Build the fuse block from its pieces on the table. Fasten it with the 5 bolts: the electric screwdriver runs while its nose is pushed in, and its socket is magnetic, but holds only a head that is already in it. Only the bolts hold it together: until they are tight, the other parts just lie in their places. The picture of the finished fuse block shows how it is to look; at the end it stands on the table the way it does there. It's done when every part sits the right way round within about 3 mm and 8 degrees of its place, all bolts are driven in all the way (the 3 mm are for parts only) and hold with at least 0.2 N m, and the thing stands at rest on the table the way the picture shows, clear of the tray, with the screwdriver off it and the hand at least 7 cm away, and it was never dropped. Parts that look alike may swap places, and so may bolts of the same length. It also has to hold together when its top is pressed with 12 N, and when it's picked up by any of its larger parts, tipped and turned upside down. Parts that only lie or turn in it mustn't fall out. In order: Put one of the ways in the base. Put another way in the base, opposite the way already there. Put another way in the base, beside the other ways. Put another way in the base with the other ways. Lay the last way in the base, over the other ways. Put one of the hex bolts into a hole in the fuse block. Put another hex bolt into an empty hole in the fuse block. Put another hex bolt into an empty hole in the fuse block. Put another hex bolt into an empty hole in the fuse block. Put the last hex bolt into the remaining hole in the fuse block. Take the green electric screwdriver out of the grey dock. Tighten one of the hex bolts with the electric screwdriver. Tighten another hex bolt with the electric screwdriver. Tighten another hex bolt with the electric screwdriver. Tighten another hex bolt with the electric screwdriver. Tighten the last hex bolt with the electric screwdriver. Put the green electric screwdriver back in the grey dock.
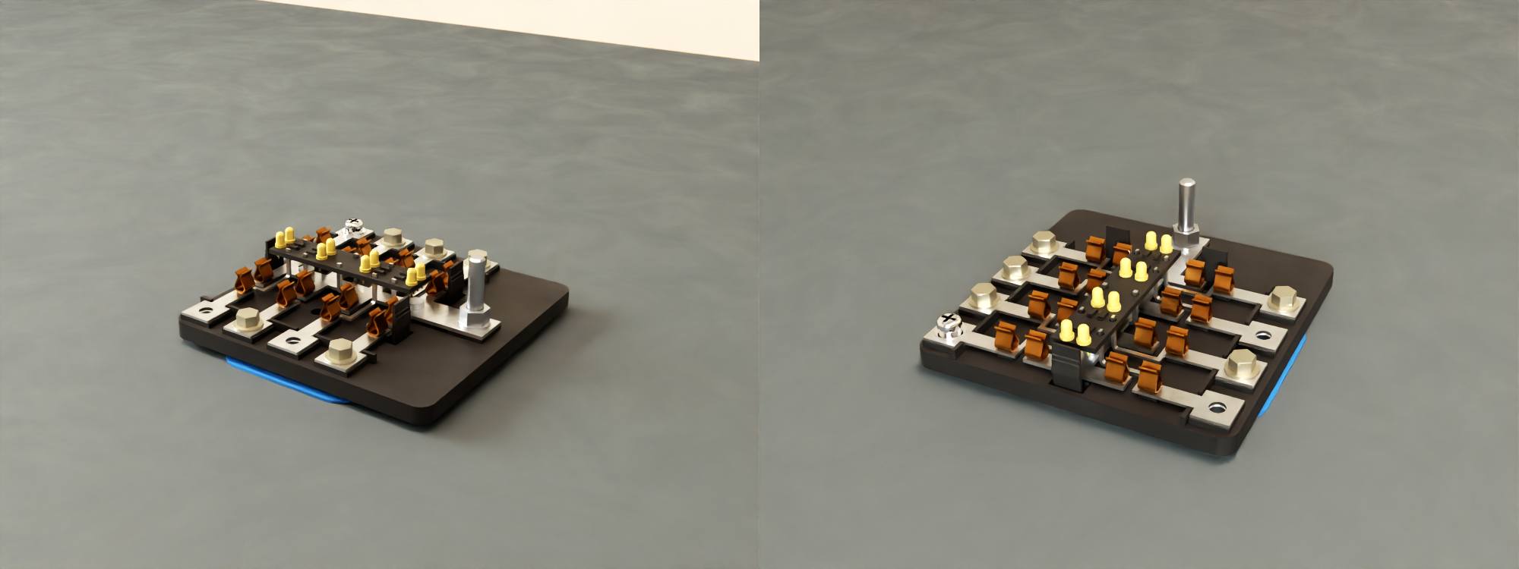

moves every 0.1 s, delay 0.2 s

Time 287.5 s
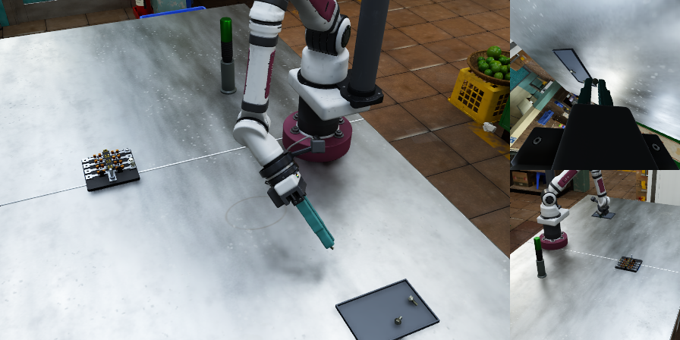C539 R533669404554569452514549586010

R457499531493491520500
R456499531494491520500
R456499531495491520500
R456499531496491520500
R456499530497490520500
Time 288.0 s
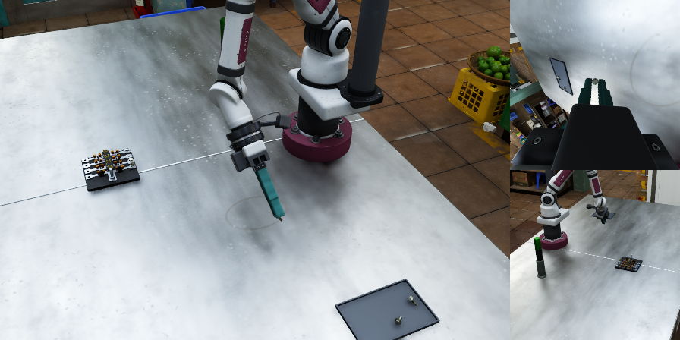C539 R510668421537577447482562577010

R456500531498490520500
R456500532499490521500
R455501532501490520500
R454503532502490520500
R454503532503489520500
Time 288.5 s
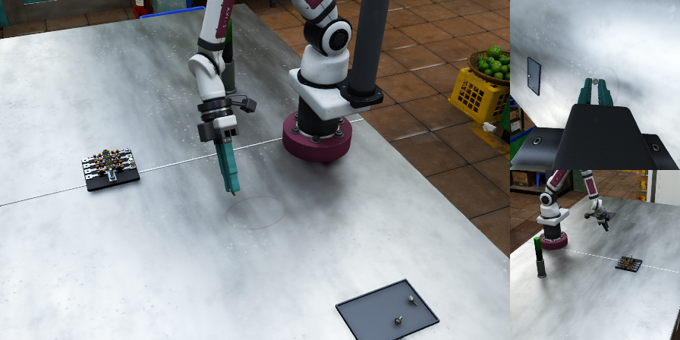C539 R487667438518583447448553566010

R454503532504489520500
R454503531505489519500
R455504531506489518500
R456503531507489518500
R456502530508489517500
